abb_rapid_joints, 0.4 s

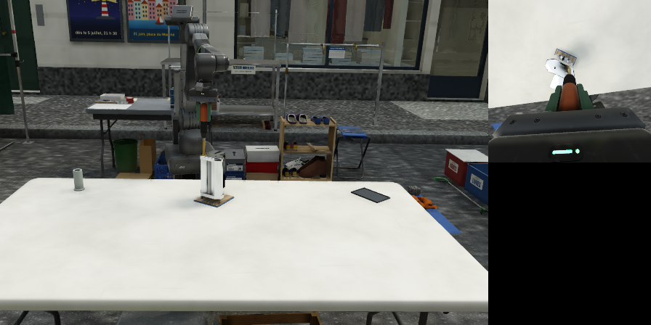R joints -6 22 75 0 83 23, 528 -16 1125, -1 -1 -100, -29 -96 1, 29. Torso joints 445. Base. Camera 2295 -313 1518, -92 25 -31, 25 97 2
MoveAbsJ [-6.3,22.0,75.2,-0.5,83.4,22.9], vmax, fine, tool0;
g_MoveTo 28.5;
Set_torso [445.1];
Set_base [0.0,0.0,0.0];

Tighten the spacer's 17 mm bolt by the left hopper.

MoveAbsJ [-5.9,22.2,75.6,-0.1,82.9,22.5], vmax, fine, tool0;
g_MoveTo 0.0;
Set_base [0.0,0.1,0.0];
